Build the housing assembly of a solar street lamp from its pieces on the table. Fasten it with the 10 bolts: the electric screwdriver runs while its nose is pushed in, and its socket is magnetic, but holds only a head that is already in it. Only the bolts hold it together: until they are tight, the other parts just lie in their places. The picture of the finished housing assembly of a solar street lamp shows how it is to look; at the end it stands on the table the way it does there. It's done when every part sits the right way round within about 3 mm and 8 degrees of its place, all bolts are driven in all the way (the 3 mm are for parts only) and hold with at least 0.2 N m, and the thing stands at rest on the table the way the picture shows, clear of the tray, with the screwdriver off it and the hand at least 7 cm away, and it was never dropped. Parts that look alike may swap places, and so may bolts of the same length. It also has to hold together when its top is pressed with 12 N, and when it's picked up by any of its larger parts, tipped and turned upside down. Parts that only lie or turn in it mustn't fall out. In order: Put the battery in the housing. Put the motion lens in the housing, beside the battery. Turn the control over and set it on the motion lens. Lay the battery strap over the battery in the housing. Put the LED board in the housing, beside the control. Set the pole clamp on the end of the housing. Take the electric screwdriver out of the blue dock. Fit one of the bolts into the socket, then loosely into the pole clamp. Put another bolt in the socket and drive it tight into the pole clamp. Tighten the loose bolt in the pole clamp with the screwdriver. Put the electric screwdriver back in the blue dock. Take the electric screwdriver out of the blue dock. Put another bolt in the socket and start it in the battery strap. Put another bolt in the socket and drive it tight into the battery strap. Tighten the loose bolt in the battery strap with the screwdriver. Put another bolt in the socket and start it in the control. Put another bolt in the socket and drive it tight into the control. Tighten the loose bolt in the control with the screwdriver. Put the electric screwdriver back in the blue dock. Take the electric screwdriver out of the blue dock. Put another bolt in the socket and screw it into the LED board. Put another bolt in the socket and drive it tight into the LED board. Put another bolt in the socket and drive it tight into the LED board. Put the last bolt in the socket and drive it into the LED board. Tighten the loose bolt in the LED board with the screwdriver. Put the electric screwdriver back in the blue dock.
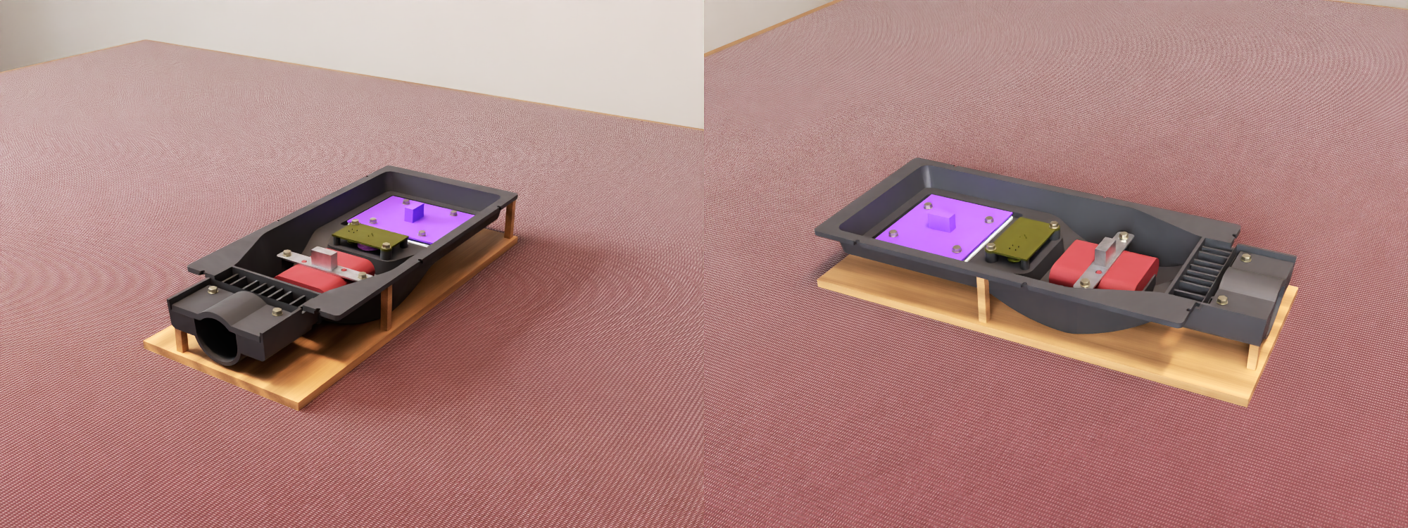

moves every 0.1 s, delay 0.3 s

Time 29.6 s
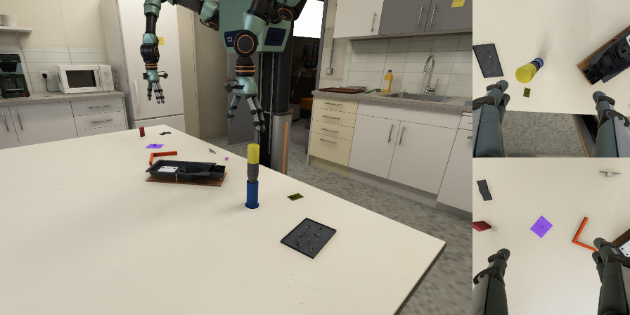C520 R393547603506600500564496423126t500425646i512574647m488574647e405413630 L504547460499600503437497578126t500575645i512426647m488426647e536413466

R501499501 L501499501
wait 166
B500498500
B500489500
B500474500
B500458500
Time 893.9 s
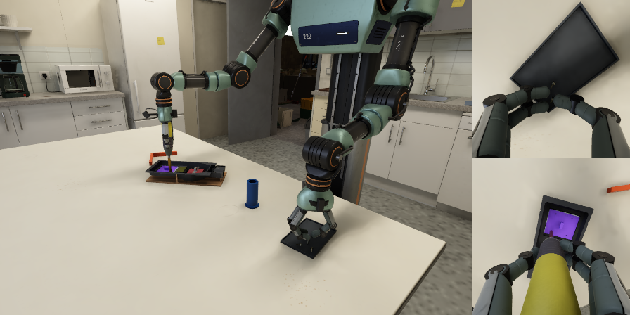C520 R430577499495600499483500598028t500476646i512521646m488521646e500511540 L548609393498600497600502501005t500512630i512490631m488489631e608526444

R497505521482500497500 L501506500
R498506519483500497500 Lt500497500i500503500m500503500
R498504514487500497500 Lt500495500i500505500m500505500
R500501510491500498500 L501500500i500505500m500505500
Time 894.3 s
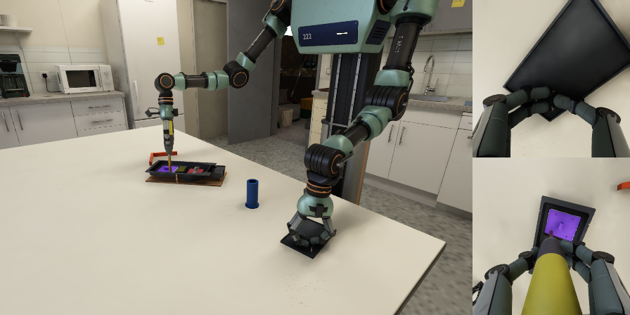C520 R429577506499597476483524596028t500476646i512521646m488521646e500512555 L548614394494599492600506496005t500512630i512490631m488489631e609527446

R501495505 Lt500496500i500504500m500504500
R501491502 Lt500498499i500502499m500502499
R501490500t500524490 L502498500t500494496i500505497m500505497
L502496500t500490493i500508495m500508495
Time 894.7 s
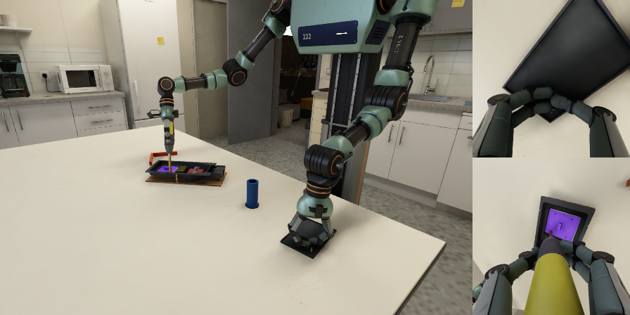C520 R428579511502592460484540590028t500476645i512521646m488521646e499510564 L548615394494599492600506496000t500507629i512494631m488494631e609527446

L502492500t500492494
Rm500482493 L502488500
L501487500t500492495
L500487499i500508496m500506497
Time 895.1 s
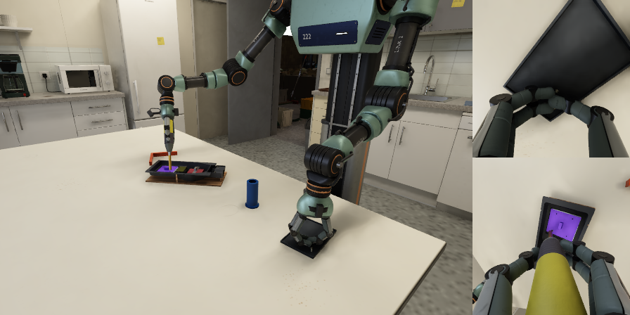C520 R428577511502592460484540590028t500476645i512521646m488522646e499510566 L548614394494599492600506496000t500505628i512496630m488497629e609527446

L501492499t500492494
Lt500493495m500505497
Lt500494496i500506497m500504498
L501499500
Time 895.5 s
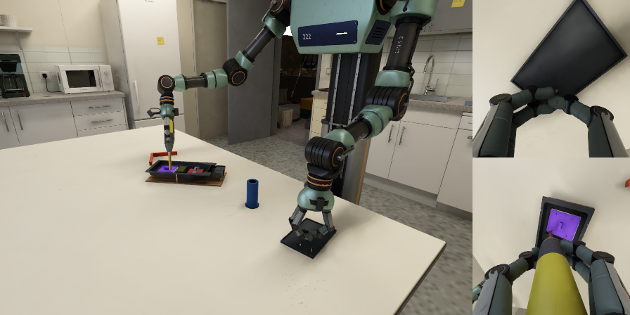C520 R428577511502592460484540590028t500476645i512521646m488521646e499510566 L548609393493599492600506496000t500504629i512496630m488498629e611527447

hold
hold
Lm500503498
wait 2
Lm500504498
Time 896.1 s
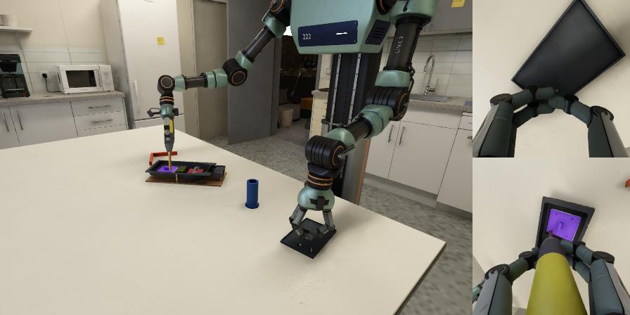C520 R428577511502592460484540590028t500476645i512521646m488521646e499510566 L548609393494599492600506496000t500505629i512496630m488498629e611527447

hold
hold
Li500505497
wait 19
Ri500480492
hold
hold
hold
hold
hold
hold
hold
hold
hold
hold
hold
hold
R501496500 L501497500
R502492497502500501500 L500487501
R503487494505500501500 L498478502501498501500
R504483491507500502500 L493482505504493504500
R505481488508500502500 L487493509507487507500
R507481484508499501500 L484500510508485508500
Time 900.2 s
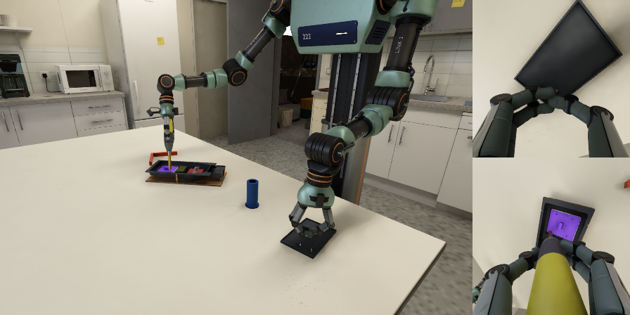C520 R428576511502592461484539591028t500476645i512521646m488522646e499510566 L547607393494599492600506496000t500505629i512496630m488498630e611527447

R510481480507497500500t500523491 L483501511509484508500
R514484477503496499500 L483500511509484507500
R518489474499494498500 L483500511510484507500
R521494474497494497500 L483499511510484507500
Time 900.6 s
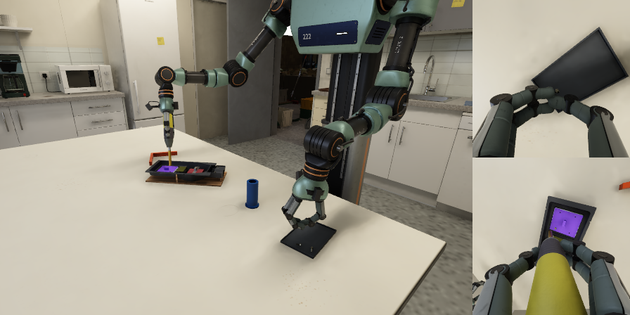C520 R430569505501596472482528594028t500476645i512521646m488521646e499511562 L541603398486599499598514514000t500505629i512496630m488498630e611527447

R521494472496493497500 L483498510510484507500
R521495472496493498500 L484498510510485506500
R520495471495493498500 L484497510511484506500
R521495472495494497500 L484496509511484506500
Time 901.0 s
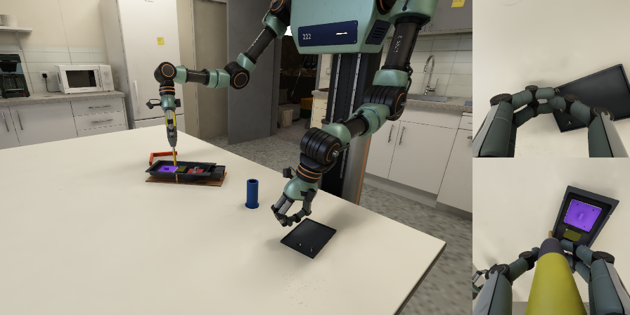C520 R437566495506596471476529593028t500476645i512521646m488521646e500513555 L533603403476597509590519539000t500505629i512496630m488498630e608527446

R521494471495494497500 L485495509511484505500
R521495471495494498500 L485495509511485505500
R520495471495494498500 L484495509512485505500
R520495472495494498500 L484495508512485504500
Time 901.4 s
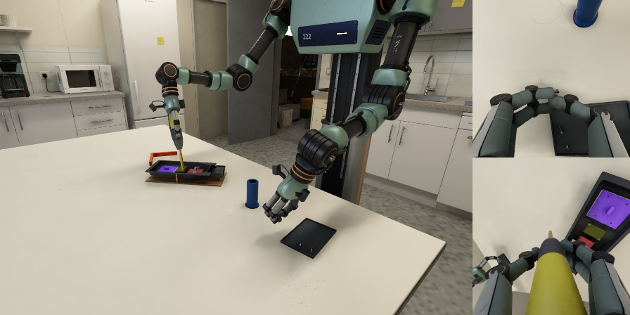C520 R445565482512593466469536588028t500476645i512521646m488521646e503514548 L525602407466593517578518560000t500504629i512496630m488498630e607526445

R519495473495494498500 L484494507512485504500
R520495472495493497500 L484494507513485504500
R519495472495493498500 L485493506513485503500
R520495473495494498500 L486493507513486503500
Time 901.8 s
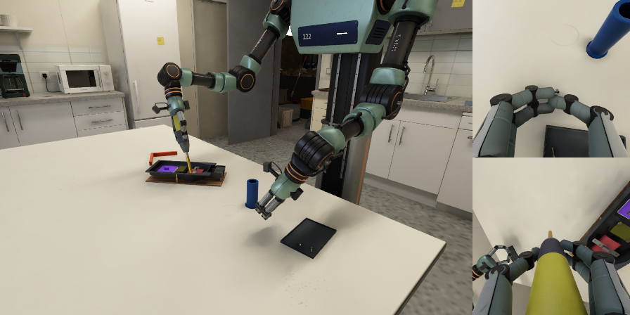C520 R452564472517591462463542583028t500476645i512521646m488521646e506515541 L519600411458588523564511576000t500504629i512496630m488498630e605526445

R521494472495494498500 L485492507513486503500
R521494472495494498500 L486492507513486503500
R521495472494495498500 L486491506513486502500
R520495473494495498500 L487492506514486502500
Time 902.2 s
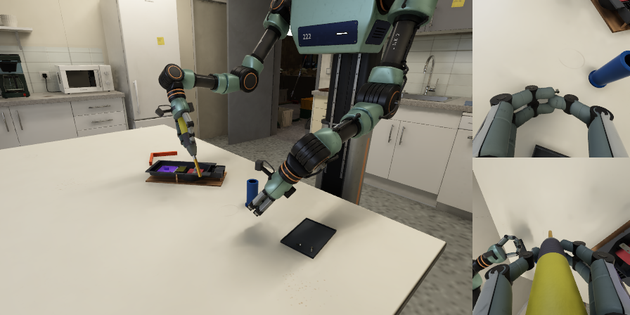C520 R461562458525587457457550575028t500476645i512521646m488521646e508515533 L510597414448580530544496590000t500504629i512496630m488498630e602525444

R519495474494495499500 L487491505514486502500
R518495474495495499500m500481493 L488490504515486502500
R517497476495495499500 L488490503514487502500
R513500481496496499500 L489491503514488501500
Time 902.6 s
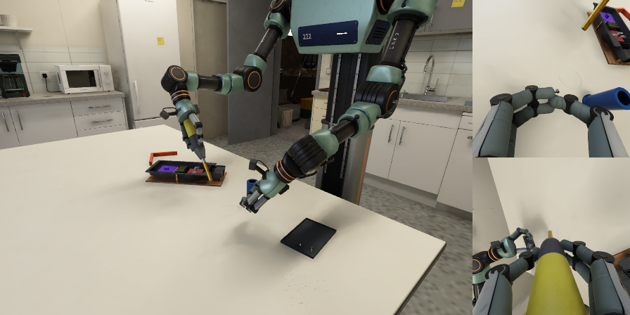C520 R469561446531582452453557567028t500476645i512521646m488521646e511514526 L504593417440573533526478594000t500504629i512496630m488498630e600524443

R511502486 L488492503513489501500
R508503491499499500500 L488497504510491501500
R507503493 L487502506506494501500
R506504496 L489506507
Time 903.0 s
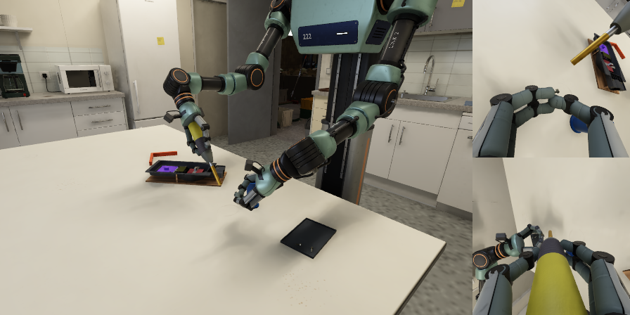C520 R475561436535579449449561561028t500476645i512521646m488521646e513513520 L498589417433565536509459591000t500504629i512496630m488498630e599523442

R505503498 L492506505
L496503503500500500500
hold
R501498501 L501497501
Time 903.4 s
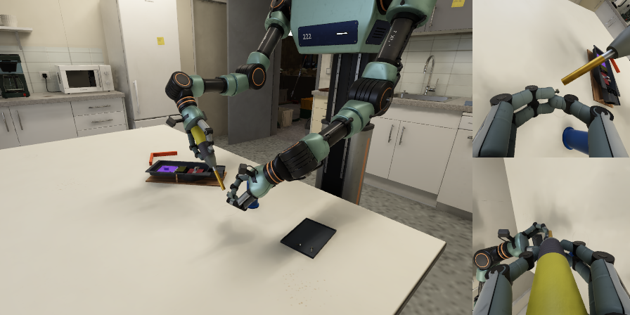C520 R477563433535578449449562560028t500476645i512521646m488521646e514512517 L492590419430562536503452588000t500504629i512496630m488498630e595522442

hold
hold
hold
hold
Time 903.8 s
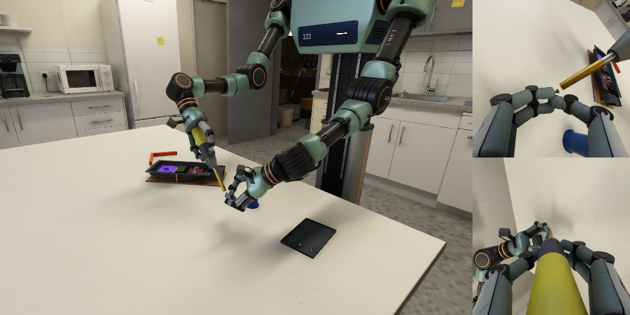C520 R478564433535578449449562560028t500476645i512521646m488521646e514512517 L492591420430562536503452588000t500504629i512496630m488498630e594521441

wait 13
Ri500479492
hold
hold
R502499501
R504500501
R504501500
R503500500
R502500500
R502500500 L501499501t500495497
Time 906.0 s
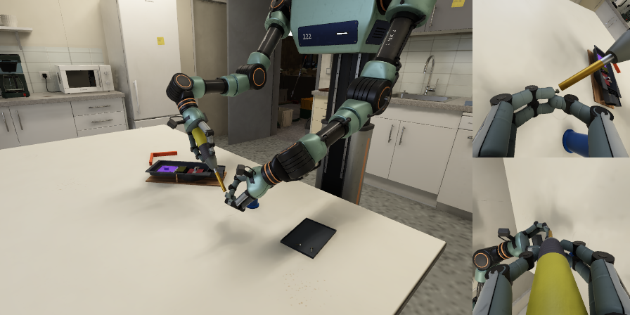C520 R478564433535578449449562560028t500476645i512521646m488521646e515512517 L492591420430562536503452588000t500504629i512496630m488498630e594521441

R502500500 Lm500503498
R501499501m500481492 Li500505498
R501498501499498501500
R501498501497496503500
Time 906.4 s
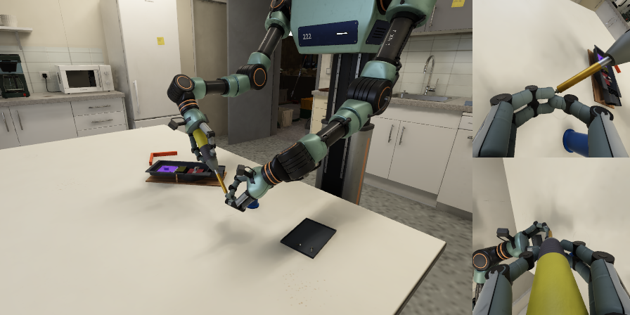C520 R479565432535578449449562560028t500476645i512521646m488521646e515512517 L492591420430562536503452588000t500504629i512496630m488498630e594521441

R501498500496494504500 Lt500496497i500504498m500503498
R502498500496493505500m500481493
R502497500496492506500
R503497501495491506500
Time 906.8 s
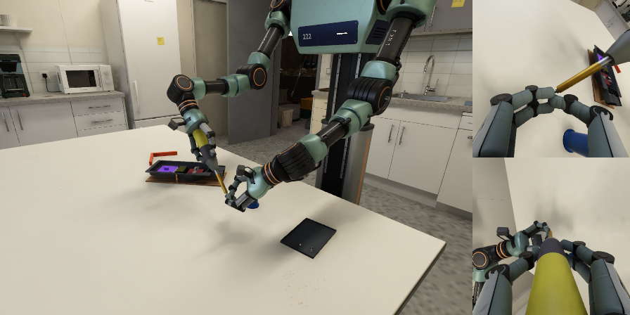C520 R478565432535578448447562557028t500476645i512521646m488521646e515512517 L492591420430562536503452588000t500504629i512496630m488498630e594521441

R502498502494489507500
R502499503493488508500
R501499502492487510500
R500499501492486510500
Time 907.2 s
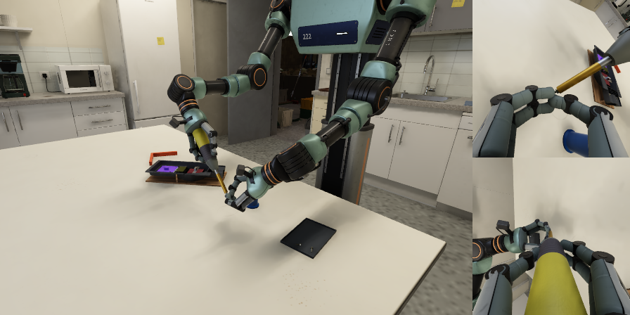C520 R479564432535578448436561547028t500476645i512521646m488521646e515513517 L492591420430562536503452588000t500504629i512496630m488497630e594521441

R500498500492486510500
R500497501493487509500
R501497501
R501497501500500500500
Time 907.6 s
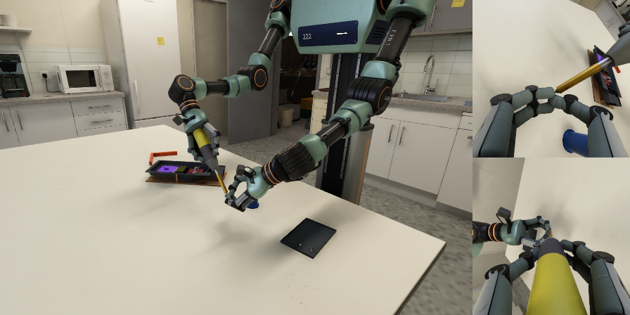C520 R479565432535577446422555528028t500476645i512521646m488521646e516513518 L492591420430562536503452588000t500504629i512496630m488497630e594521441

R501498500504509494500
R501498500508515490500
R501498500511518488500
R501498500511519487500
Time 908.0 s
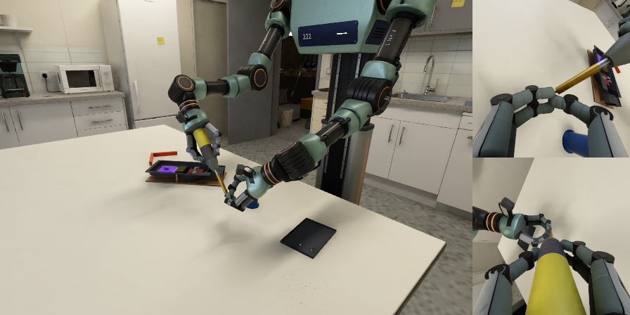C520 R480565432535576445415551516028t500476645i512521646m488521646e516513518 L491591420430562536503452588000t500504629i512496630m488498630e593521441

R501498501512520486500
R502499501511520486500
R502498500511520486500
R502499501511520486500
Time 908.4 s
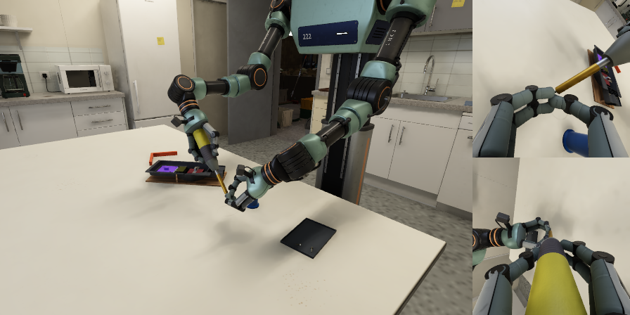C520 R479565432535577447431559542028t500476645i512521646m488521646e515513517 L492591420430562536503452588000t500504629i512496630m488498630e594521441

R501498501512521486500
R501498501512520487500
R501498500511519487500
R501498500510517488500 L501498501
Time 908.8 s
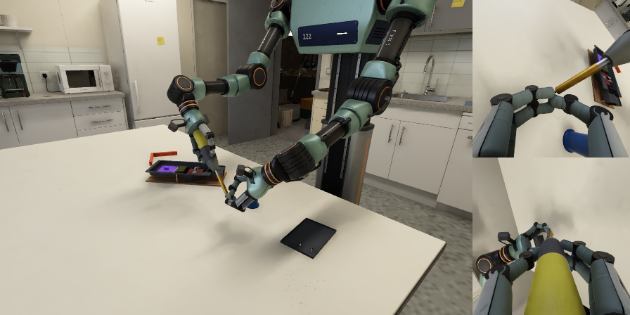C520 R479565432536578450460562568028t500476645i512521646m488521646e515512517 L492591420430562536503452588000t500504629i512496630m488498630e594521441

R501498501507513491500
R501498501504507495500
R501498501498497502500
R501498501493487509500
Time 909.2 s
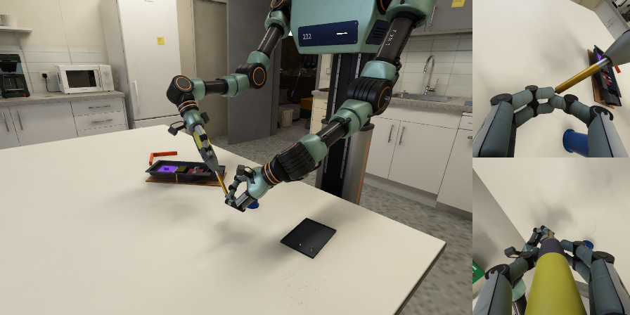C520 R478566432538579452491555583028t500476645i512521646m488521646e514512516 L492591420430562536503452588000t500504629i512496630m488498630e594521441

R502498501489481513500
R502498501488479515500
R502498501487478515500
R502498501488479515500
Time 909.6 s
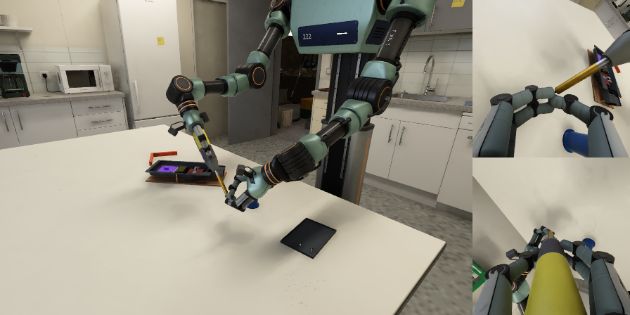C520 R478566432538579452494554584028t500476645i512521646m488521646e514511516 L492591420430562536503452588000t500504629i512496630m488498630e594521441

R501499501492486510500
R501498501
hold
hold
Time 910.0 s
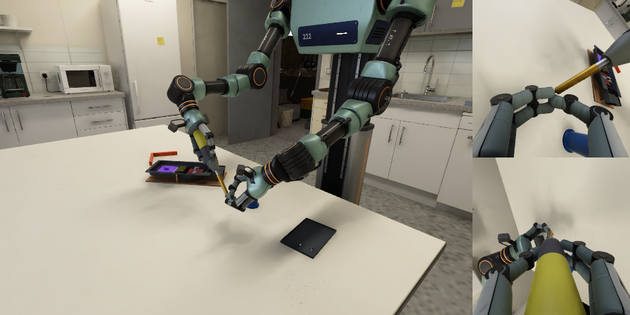C520 R479565432536578450458562567028t500476645i512521646m488521646e515512517 L492591420430562536503452588000t500504629i512496630m488498630e594521441

hold
hold
hold
hold
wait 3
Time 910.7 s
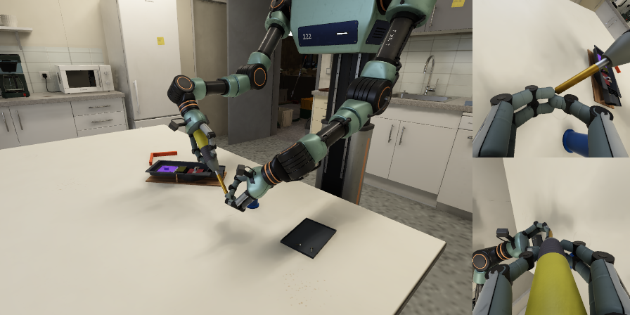C520 R479565432535578449449562560028t500476645i512521646m488521646e515512517 L492591420430562536503452588000t500504629i512496630m488498630e594521441

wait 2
L501499501
Lt500499498i500501498m500499499
Lt500504500i500496500m500495501
Lt500507501i500493501m500493501
Lt500507501i500493501m500494501
Li500496500
L501499501m500498500
hold
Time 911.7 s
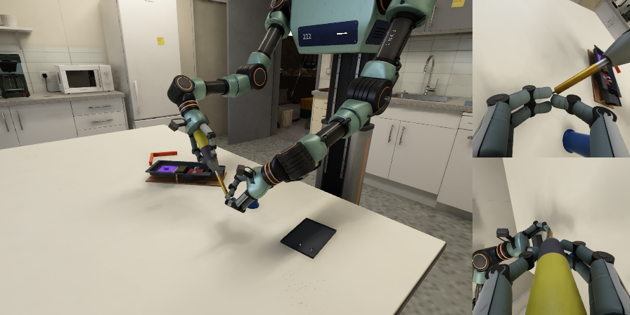C520 R479565432535578449449562560028t500476645i512521646m488521646e515512517 L492591420430562536503452588000t500509629i512492631m488492631e594521441

hold
L501499500
L502500499t500499500
L503502498
L503502498
L503502497
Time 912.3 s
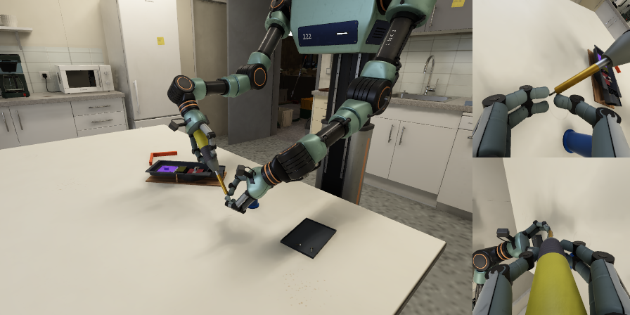C520 R479565432535578449449562560028t500476645i512521646m488521646e515512517 L492591420430562536503452588005t500512629i512489630m488490631e593521441

L504503497
L504503497
L504503498
hold
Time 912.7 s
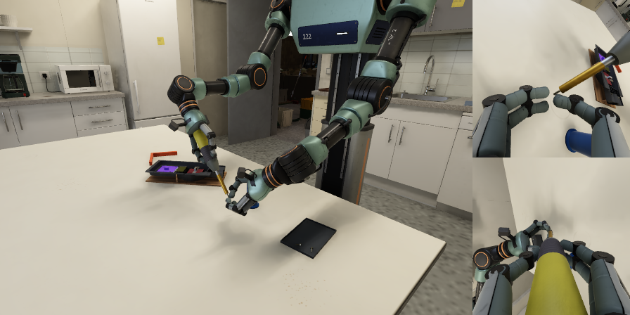C520 R479565432535578449449562560028t500476645i512521646m488521646e515512517 L492592418430562536503452588005t500511629i512489630m488490631e593521440

Rt500522492
hold
hold
hold
